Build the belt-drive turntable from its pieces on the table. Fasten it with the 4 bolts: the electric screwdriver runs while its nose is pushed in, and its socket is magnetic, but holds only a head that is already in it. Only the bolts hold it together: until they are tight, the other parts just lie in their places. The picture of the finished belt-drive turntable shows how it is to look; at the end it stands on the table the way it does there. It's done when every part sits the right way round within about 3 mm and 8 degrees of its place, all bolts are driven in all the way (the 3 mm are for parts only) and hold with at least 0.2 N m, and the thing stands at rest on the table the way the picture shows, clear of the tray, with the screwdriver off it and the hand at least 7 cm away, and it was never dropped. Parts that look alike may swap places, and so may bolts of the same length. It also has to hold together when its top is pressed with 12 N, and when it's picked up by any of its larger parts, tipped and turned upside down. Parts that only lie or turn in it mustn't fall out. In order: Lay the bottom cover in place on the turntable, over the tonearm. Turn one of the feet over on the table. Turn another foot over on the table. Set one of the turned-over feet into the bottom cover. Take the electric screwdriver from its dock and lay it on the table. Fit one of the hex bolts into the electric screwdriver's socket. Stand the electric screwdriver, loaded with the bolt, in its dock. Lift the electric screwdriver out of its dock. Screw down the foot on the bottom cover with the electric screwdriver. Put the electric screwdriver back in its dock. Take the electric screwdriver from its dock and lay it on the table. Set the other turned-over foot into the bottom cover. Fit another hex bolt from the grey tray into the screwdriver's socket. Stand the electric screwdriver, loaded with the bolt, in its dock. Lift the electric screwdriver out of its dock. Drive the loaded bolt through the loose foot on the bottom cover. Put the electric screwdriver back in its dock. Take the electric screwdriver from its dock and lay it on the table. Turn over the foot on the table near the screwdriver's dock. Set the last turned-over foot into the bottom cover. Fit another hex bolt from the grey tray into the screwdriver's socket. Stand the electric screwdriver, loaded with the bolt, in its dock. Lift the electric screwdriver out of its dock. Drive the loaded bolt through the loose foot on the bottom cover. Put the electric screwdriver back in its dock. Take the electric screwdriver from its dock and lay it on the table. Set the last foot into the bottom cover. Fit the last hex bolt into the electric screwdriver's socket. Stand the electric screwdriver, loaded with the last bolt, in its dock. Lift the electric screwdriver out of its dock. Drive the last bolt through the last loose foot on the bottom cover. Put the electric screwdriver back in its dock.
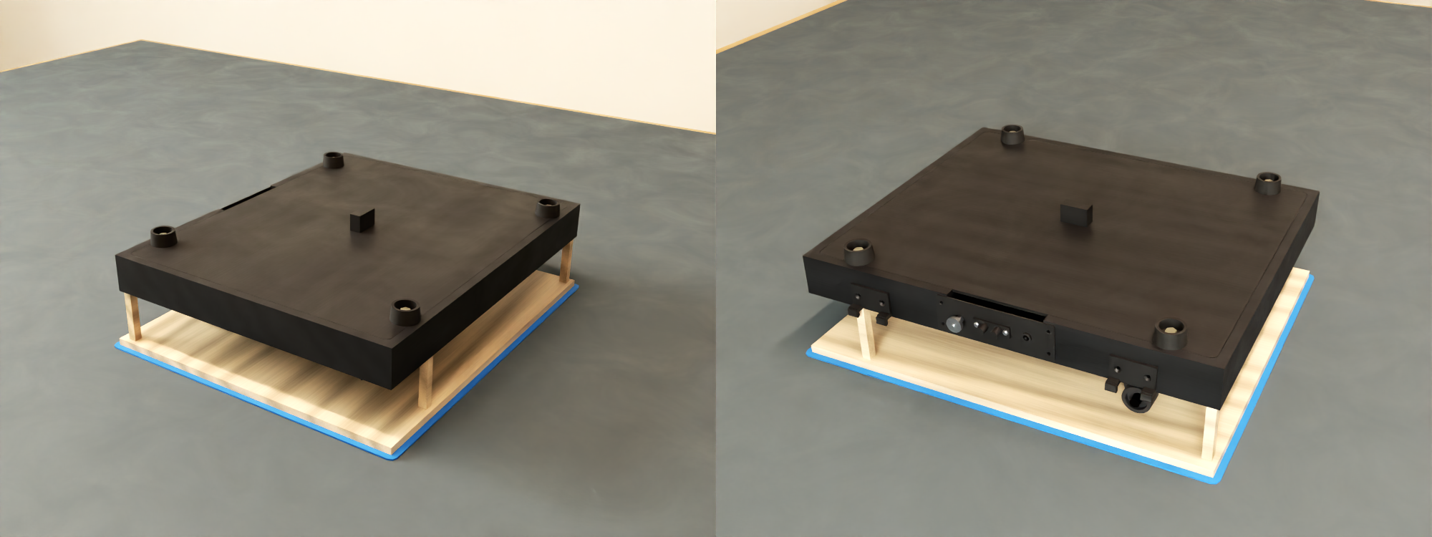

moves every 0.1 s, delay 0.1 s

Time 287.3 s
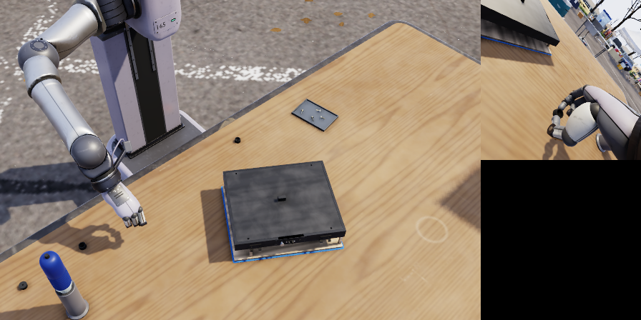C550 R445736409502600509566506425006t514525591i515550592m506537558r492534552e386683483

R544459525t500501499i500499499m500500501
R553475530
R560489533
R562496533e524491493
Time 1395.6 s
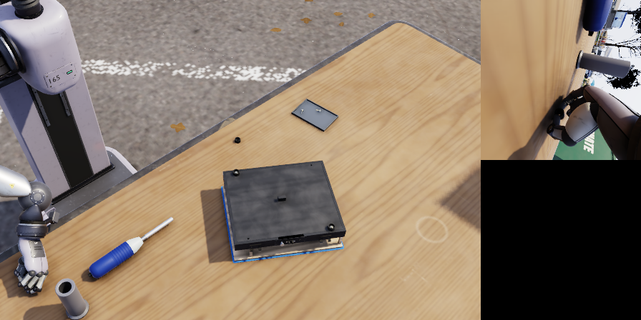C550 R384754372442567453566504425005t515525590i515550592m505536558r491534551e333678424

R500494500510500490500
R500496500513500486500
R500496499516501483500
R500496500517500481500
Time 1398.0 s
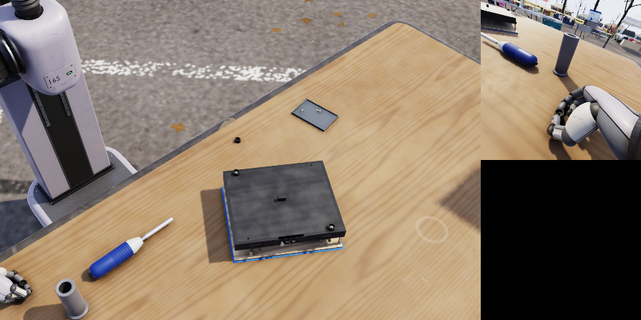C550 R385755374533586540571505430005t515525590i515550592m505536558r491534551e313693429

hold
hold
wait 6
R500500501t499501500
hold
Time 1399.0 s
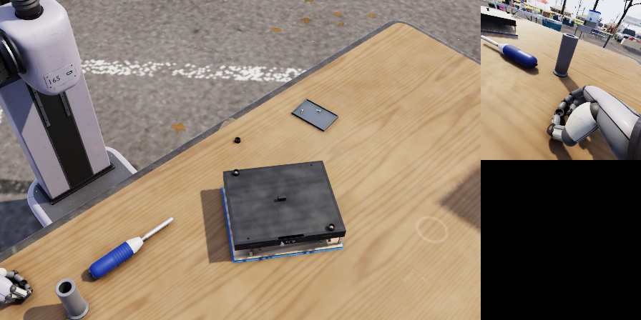C550 R385755374534585541571505430005t515525590i515550592m505536558r491534551e313693429

R500501501
R500502501t500502499
hold
hold
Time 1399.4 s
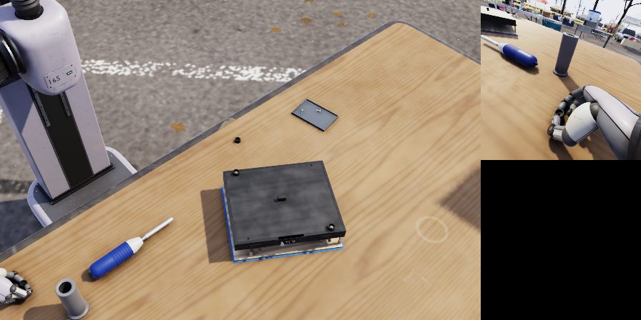C550 R385755374534585541571505430005t514525591i515550592m505536558r491534551e313693429

R501502501
hold
R500499501
hold
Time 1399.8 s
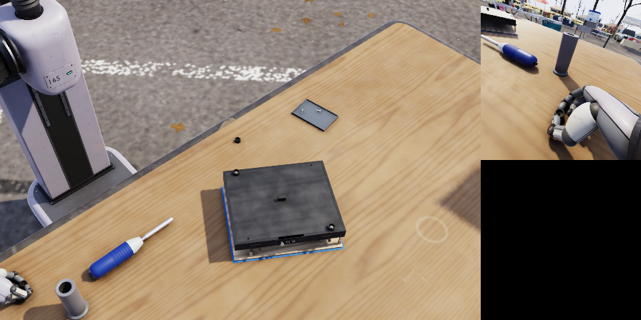C550 R385755374534585540571505430005t514525591i516550592m505536558r491534551e313693429

hold
hold
hold
hold
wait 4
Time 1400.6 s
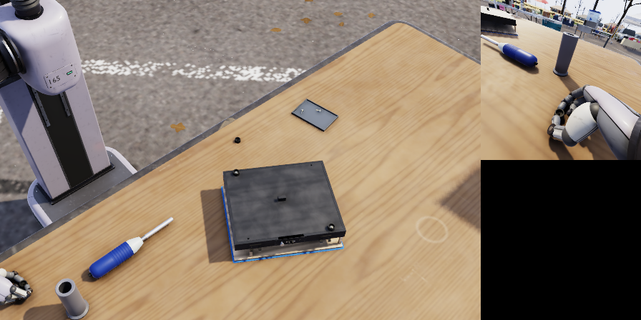C550 R385755374534585541571505430005t514525591i515550592m505536558r491534551e313693429

Rt500501500i500499500
Rt500499500i500501500
Rt500498500i500502500
Rt500497501i500503500
Rt500495501i500504500
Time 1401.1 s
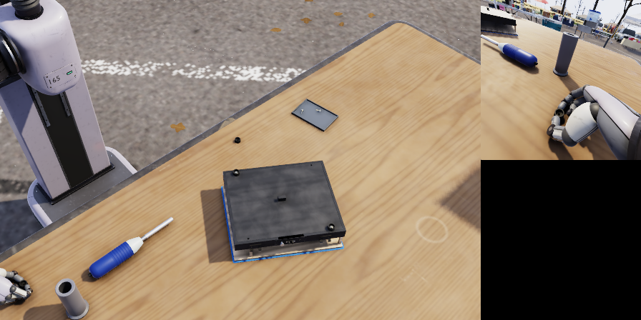C550 R385755374534585541571505430008t514523591i515551592m505536558r491534551e313693429

Rt499493500i498511500m500500502r500500502
Rt499494499i498511499m500500503r500499503
Rt499497499m500500503r500499503
Rt500500499m500500503r500500503
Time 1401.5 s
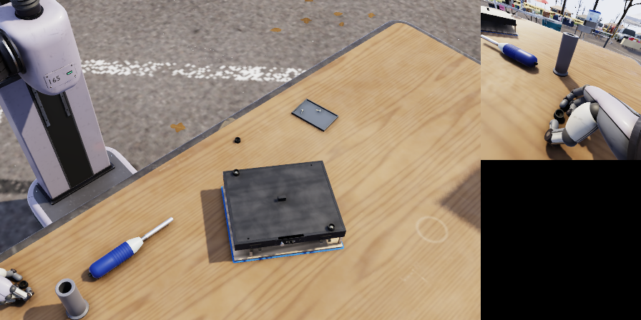C550 R385755374534585541571505430020t513516591i514561591m505536560r492534553e313693429

Rt500501500
R501498501
R501496500i499501501
R501492500
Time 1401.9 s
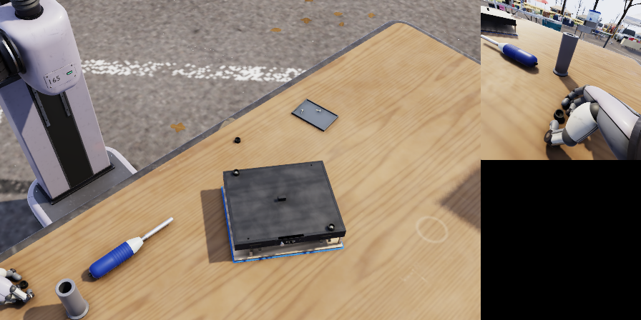C550 R385755374534585541571505430020t513517590i513563591m505536562r491534555e313693429

R501486500i500499501
R501481501i500498500
R500478501i500498500
R500482501
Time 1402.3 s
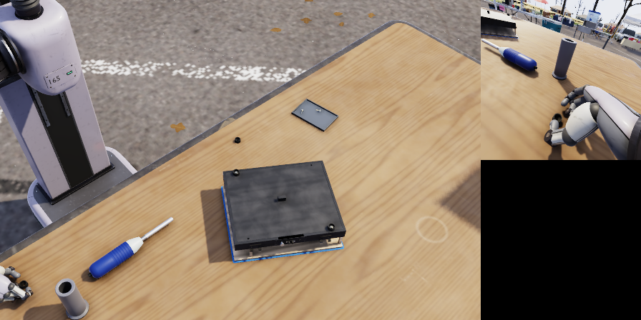C550 R385751374534585540571505430019t513517591i514562592m505536562r491534555e312692430

R500488502
hold
hold
hold
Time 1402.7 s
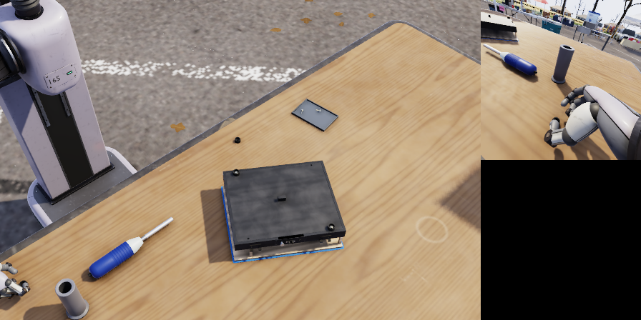C550 R385748374534585541571505430019t513517591i514562592m505536562r491534555e311691430

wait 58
R500499500499499501500t500501499i500498499
R500498499497498502500t500507498i501492497m500500498r500500499
R500496498495496504500t501513496i502487495m500500497r500500497
R499494497492494507500t502516495i503485494
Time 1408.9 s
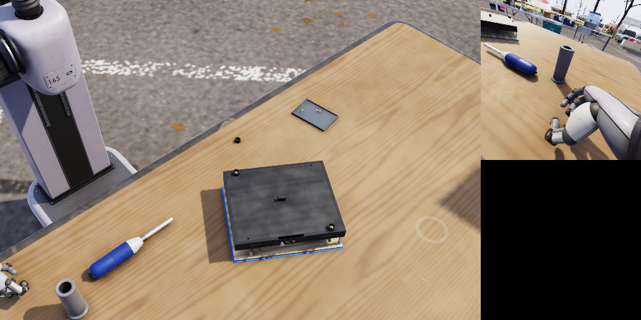C550 R385748373532586539572505431009t514523589i515554589m505536561r491534554e311691430

R499492496489491509500t500496502i499506503m500500502r500500501
R498491495486489511500m500500502
R497490494484487513500i498511504m500500502
R497490494483487514500t500495501
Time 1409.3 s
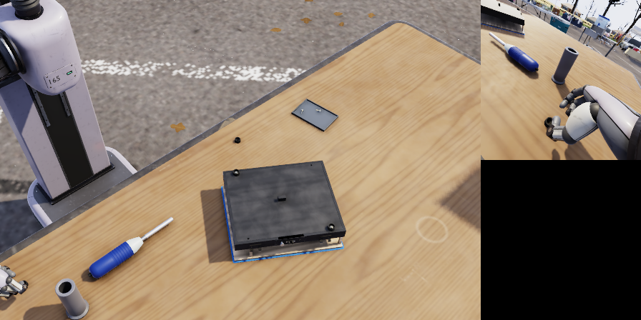C550 R384746371519593530579504438014t514521590i514559592m505536562r491534555e312689430

R497490495484487513500
R497491495485488512500
R497492496487490510500
R498494497490492508500
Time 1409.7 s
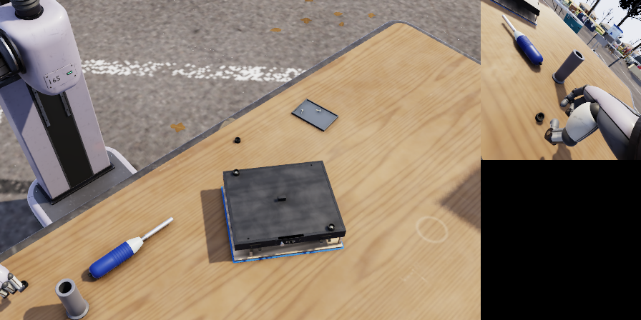C550 R383743369504599516585505448016t514519591i514560592m505536562r491534555e313686429

R499495498493495506500
hold
hold
R500499501
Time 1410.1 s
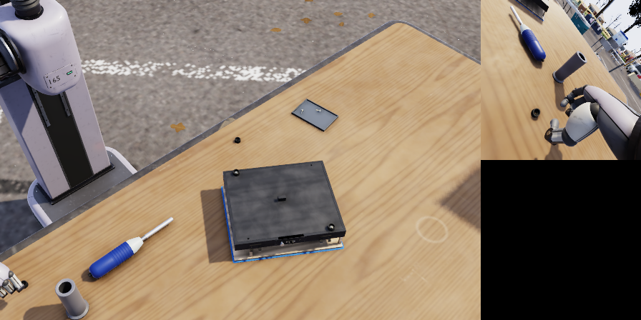C550 R382742368498599510587507452016t514519591i514560592m505536562r491534555e314685429

hold
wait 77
R501502503500499500500
R502506506
R504513510
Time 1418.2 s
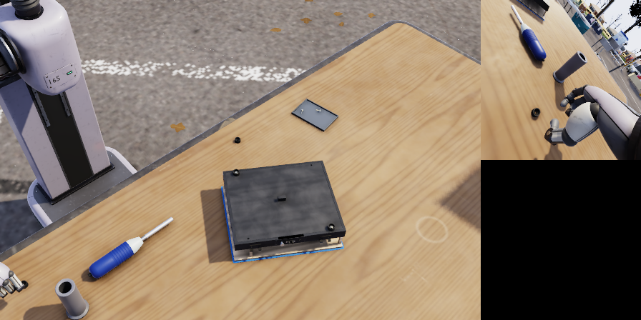C550 R382743369498599510588507452016t514519591i514560592m505536562r491534555e314686429

R505518512
R506522512
R506524511
R505523508499500499500
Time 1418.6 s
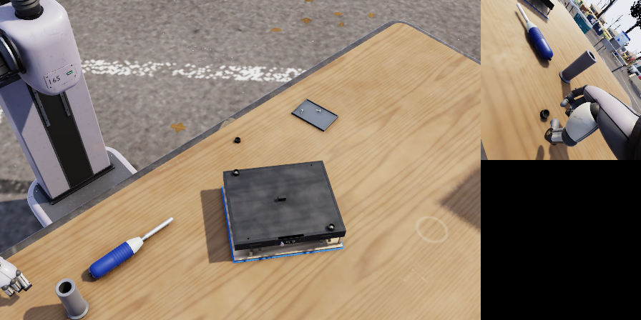C550 R384749372498599510588507452016t514519591i514560592m505536562r491534555e313687429

R503519505
R501515503
R500511501500500500500
R500507501
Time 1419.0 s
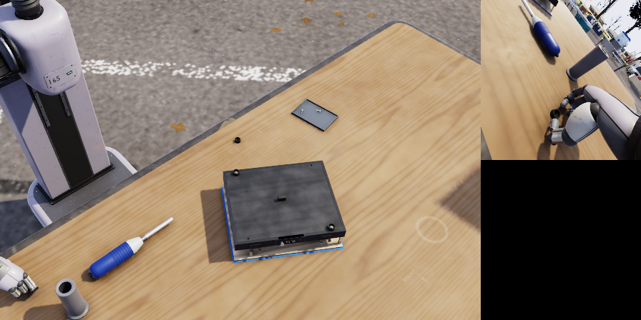C550 R384754373499600509588506452016t514519591i514560592m505536562r491534555e314688429

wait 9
Ri500499501
hold
hold
hold
R500501501
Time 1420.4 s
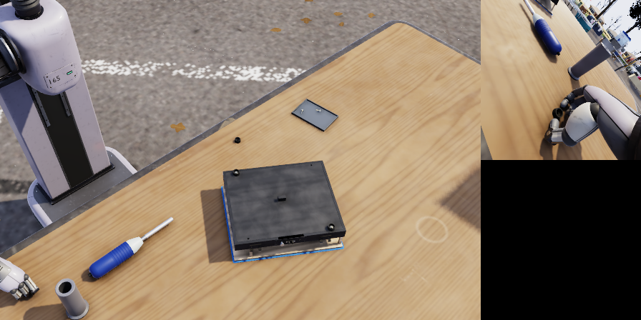C550 R384755373499600510588506452016t514519591i514560591m505536562r491534555e314688429

Ri499500500
hold
hold
hold
hold
hold
hold
hold
Ri499501501
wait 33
Rt500505500i500495501
Ri500495500
Ri501495500
Ri501495500
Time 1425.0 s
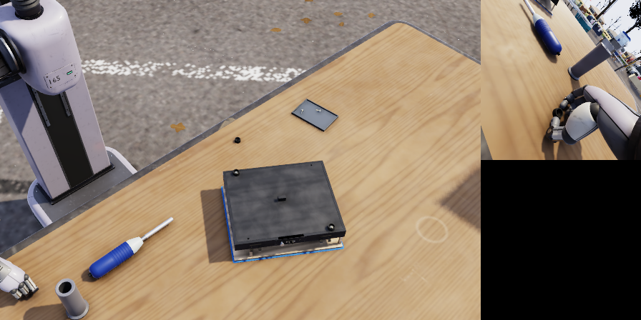C550 R384755373499600510588506452010t514523591i514555591m505536562r491534555e314688429

Ri500495500
Rt500502500i500495500
Rt500503500i500495500
Rt500499500i500499500
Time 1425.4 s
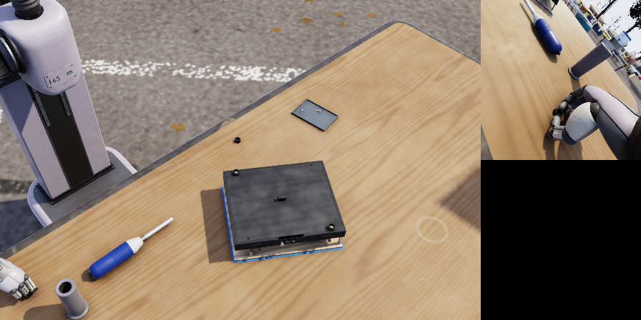C550 R384755373499600510588506452006t514525591i515551592m505536562r491534555e314688429

Rt501501499i501498499m500500499r500500499
Rt501503498m500500497r500500498
Rt501504498i501497499
Rm500500497r500500498
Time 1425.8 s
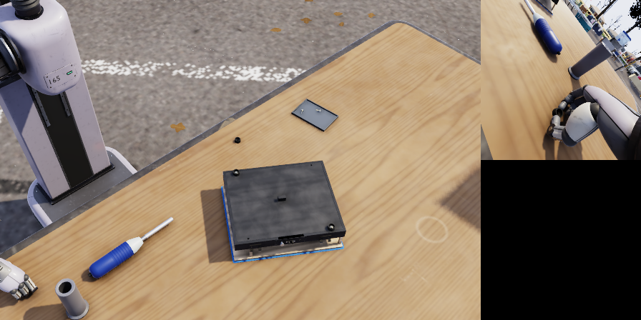C550 R384756373498600510588506452006t515525590i516551591m505536560r491534553e314688429

Rt500503499i500496499m500500497r500500498
Rr500500498
Rm500500498r500500498
Rm500501498r500500498
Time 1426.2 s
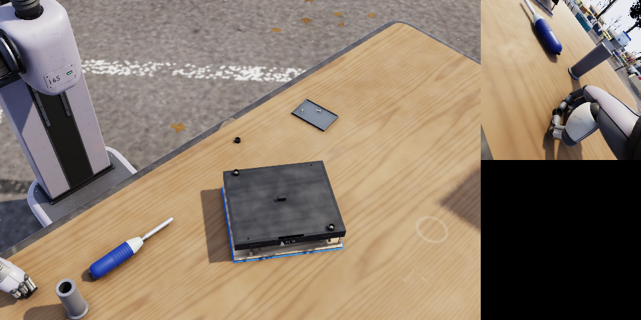C550 R384755373499600510588506452005t515525590i515550591m506536556r491534551e314688429

Rr500501498
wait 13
R500496500t500502500
R500490501i501497499m500500501
R500480501t500501500r500500501
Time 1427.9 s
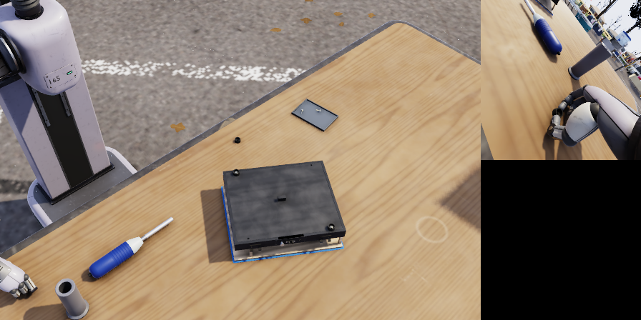C550 R384755373498600510588506452006t515525591i515550592m505537555r491535549e314688429

R501468502i500498499m500500502r500499502
R501456502e492495505
R500447501i500499499m500499502
R500441502r500500501
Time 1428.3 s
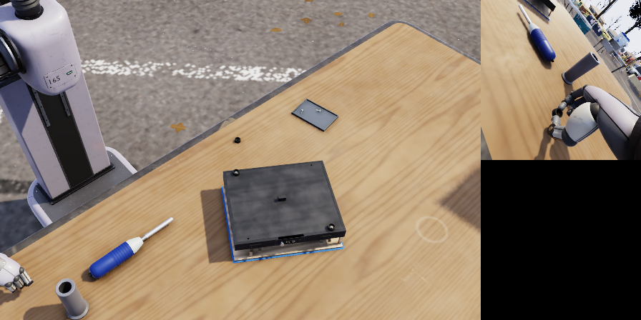C550 R384744373499600510588506452006t515525591i515550592m506537557r492534551e312686430

R500438502r500500501
R501442503m500500501
R502448502t500501499r500500501
R502459501
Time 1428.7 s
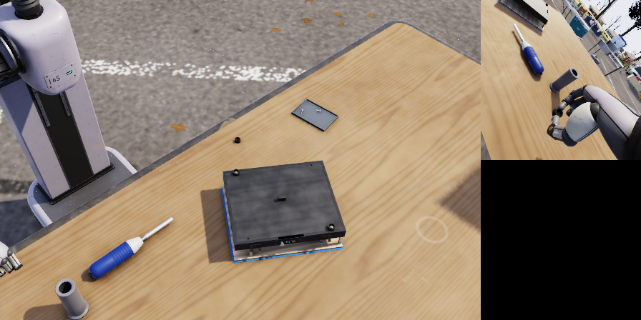C550 R384727373498600509588506452006t515525591i515550591m506536559r491534552e311683432

R501468500m500500501
R500479499
R500488500
hold
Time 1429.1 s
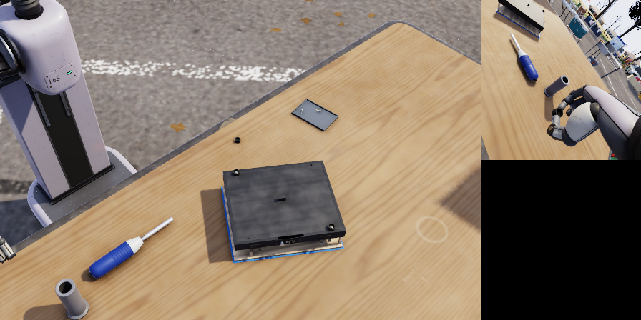C550 R384719373498600510588506452006t515525590i515551591m506536559r491534552e312680432

hold
hold
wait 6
B503500500
B513501500
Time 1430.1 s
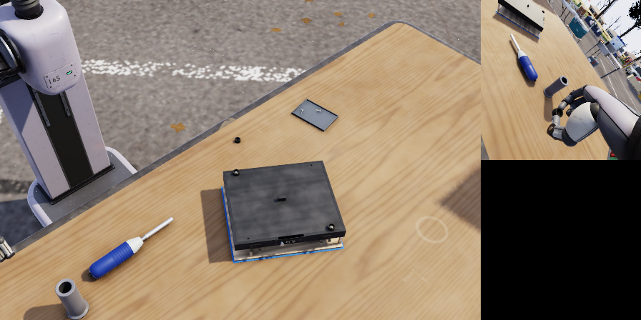C550 R384718373498600510588506452006t515525590i515551591m506536559r491534552e312680431

B529503500
B544505500
B554506501
B559506501
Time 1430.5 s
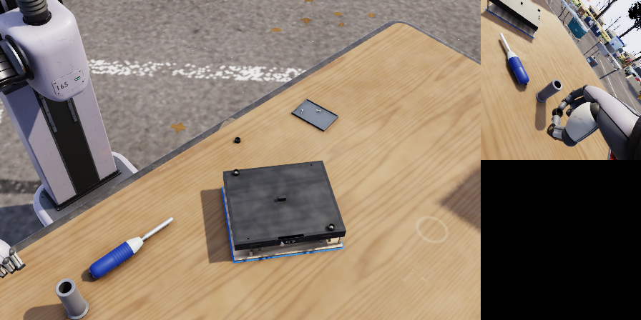C550 R396718362498600510588506452006t515525590i515551591m506536559r491534552e324680421

B559506501
B554505500
B544504500
B529503500
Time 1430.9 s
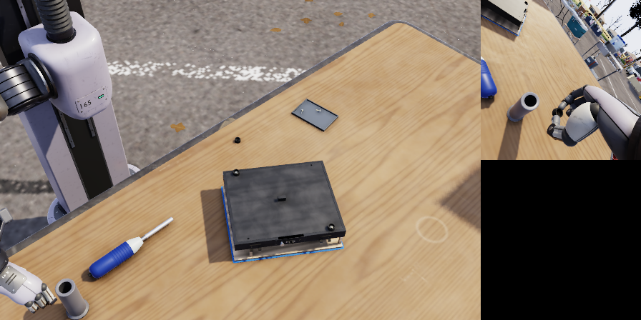C550 R413719347498599510588506452006t515525590i515551591m506536559r491534552e340680406

B513501500
hold
R498497503
hold
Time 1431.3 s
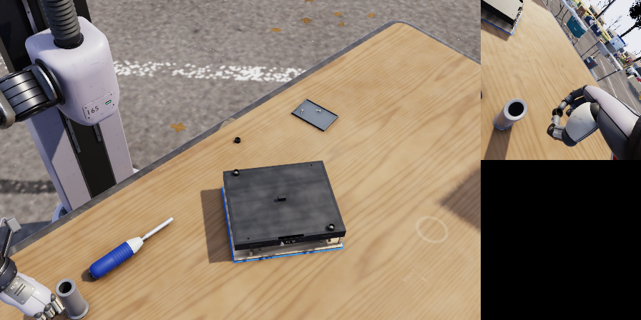C550 R415718345499600509588506452006t515525590i515551591m506536559r491534552e342680403

hold
hold
hold
hold
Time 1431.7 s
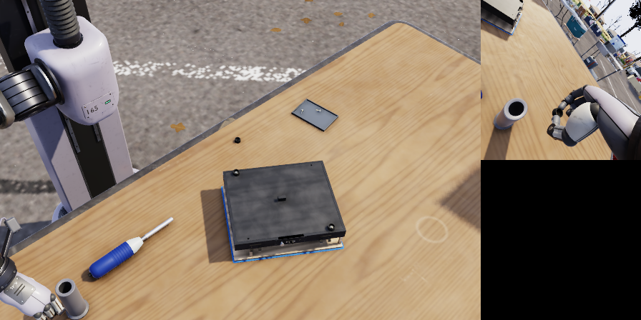C550 R415718345498600510588506452006t515525590i515551591m506536559r491534552e342680403

hold
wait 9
R502499502
R507499504
R514499508
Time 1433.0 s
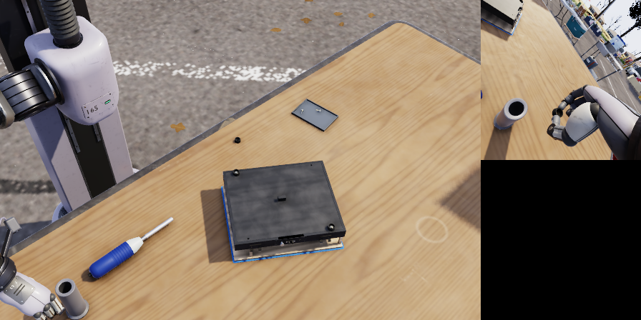C550 R415718345498600510588506452006t515525590i515551591m506536559r491534552e342680403

R525498513
R535498517
R546498523
R554498527
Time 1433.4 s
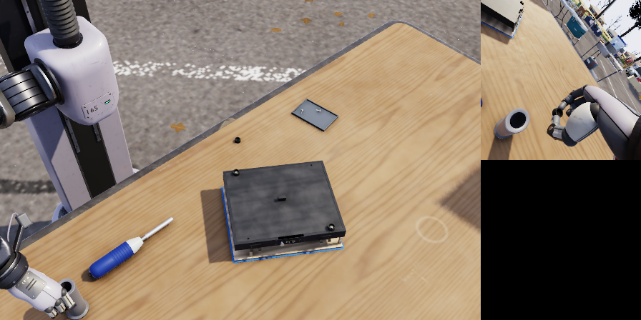C550 R422718348498600510588506452006t515525590i515551591m506536559r491534552e346677402

R560500530
R563500532e536482492
R565501533
R565500534
